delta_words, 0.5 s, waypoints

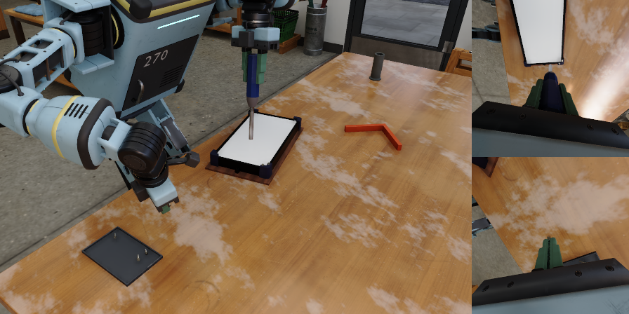R -161 581 692, 4 94 33, 54 26 -80, 2. L 43 387 951, -3 98 -21, 77 -11 -62, 30. Base. Camera 645, 0 55 84, 100 0 0

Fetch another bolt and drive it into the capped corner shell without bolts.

R right 69 up 7 away 94 tipaway 15 ccw 18 tipright 11 close 2 L left 17 up 7 away 39 tipnear 5 ccw 20 tipleft 6 close 30 B500500500
